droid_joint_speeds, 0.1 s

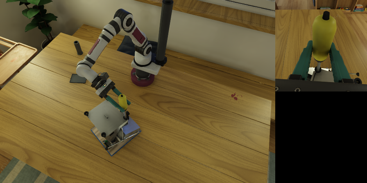R joints 17 23 97 32 98 32, 424 92 331, 16 87 -47, 98 -18 -1, 33. Camera 768 315 1054, -51 -23 -83, -41 91 -1

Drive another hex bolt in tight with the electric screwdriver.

[0.01, -0.06, -0.08, -0.06, 0.10, 0.09, 1.00]
